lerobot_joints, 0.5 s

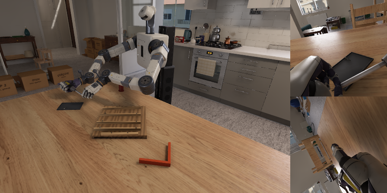R joints 71 5 -101 58 -22 -42 -94, 784 63 126, 76 49 43, 58 -21 -79, 0, tips 67 94 80, 21 42 82, 5 40 80, -11 39 78, -29 45 76. L joints 47 40 -65 105 4 -77 109, 637 186 36, 45 -21 -87, -74 -64 -23, 0, tips 17 -41 106, 19 -53 108, 6 -45 62, -10 -43 56, -22 -42 51. Torso joints 606. Base. Camera 707 1331 564, -38 -82 -43, -91 42 1
{"right_j1.pos": 71.3, "right_j2.pos": 5.3, "right_j3.pos": -101.2, "right_j4.pos": 58.5, "right_j5.pos": -21.7, "right_j6.pos": -42.3, "right_j7.pos": -94.4, "right_grip.pos": 0, "right_thumb_x.pos": 66.8, "right_thumb_y.pos": 94.1, "right_thumb_z.pos": 79.8, "right_index_x.pos": 21.3, "right_index_y.pos": 41.5, "right_index_z.pos": 82.3, "right_middle_x.pos": 4.6, "right_middle_y.pos": 39.9, "right_middle_z.pos": 80.0, "right_ring_x.pos": -11.3, "right_ring_y.pos": 38.7, "right_ring_z.pos": 77.9, "right_little_x.pos": -28.7, "right_little_y.pos": 45.2, "right_little_z.pos": 75.5, "left_j1.pos": 47.5, "left_j2.pos": 40.3, "left_j3.pos": -65.2, "left_j4.pos": 105.2, "left_j5.pos": 4.0, "left_j6.pos": -76.8, "left_j7.pos": 109.5, "left_grip.pos": 0, "left_thumb_x.pos": 17.3, "left_thumb_y.pos": -41.0, "left_thumb_z.pos": 105.9, "left_index_x.pos": 18.9, "left_index_y.pos": -53.3, "left_index_z.pos": 107.8, "left_middle_x.pos": 6.2, "left_middle_y.pos": -44.8, "left_middle_z.pos": 62.3, "left_ring_x.pos": -9.8, "left_ring_y.pos": -42.8, "left_ring_z.pos": 56.4, "left_little_x.pos": -22.1, "left_little_y.pos": -42.1, "left_little_z.pos": 51.3, "t1.pos": 605.6, "forward.pos": 0.0, "left.pos": 0.0, "turn_left.pos": 0.0}

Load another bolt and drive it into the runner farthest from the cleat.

{"right_j1.pos": 71.1, "right_j2.pos": 4.8, "right_j3.pos": -101.0, "right_j4.pos": 58.8, "right_j5.pos": -20.8, "right_j6.pos": -43.1, "right_j7.pos": -94.9, "right_grip.pos": 0, "right_thumb_x.pos": 65.2, "right_thumb_y.pos": 94.7, "right_thumb_z.pos": 80.8, "right_index_x.pos": 21.4, "right_index_y.pos": 40.6, "right_index_z.pos": 78.3, "right_middle_x.pos": 4.6, "right_middle_y.pos": 40.3, "right_middle_z.pos": 74.4, "right_ring_x.pos": -11.9, "right_ring_y.pos": 38.8, "right_ring_z.pos": 72.1, "right_little_x.pos": -28.8, "right_little_y.pos": 45.2, "right_little_z.pos": 74.0, "left_j1.pos": 46.6, "left_j2.pos": 41.7, "left_j3.pos": -64.9, "left_j4.pos": 106.3, "left_j5.pos": 3.8, "left_j6.pos": -76.1, "left_j7.pos": 109.7, "left_grip.pos": 1, "left_thumb_x.pos": 17.4, "left_thumb_y.pos": -39.6, "left_thumb_z.pos": 106.4, "left_index_x.pos": 18.8, "left_index_y.pos": -54.0, "left_index_z.pos": 108.1, "left_middle_x.pos": 6.2, "left_middle_y.pos": -44.7, "left_middle_z.pos": 62.3, "left_ring_x.pos": -9.8, "left_ring_y.pos": -43.0, "left_ring_z.pos": 56.1, "left_little_x.pos": -21.7, "left_little_y.pos": -41.4, "left_little_z.pos": 51.9, "t1.pos": 605.7, "forward.pos": 0.0, "left.pos": 0.1, "turn_left.pos": 0.0}
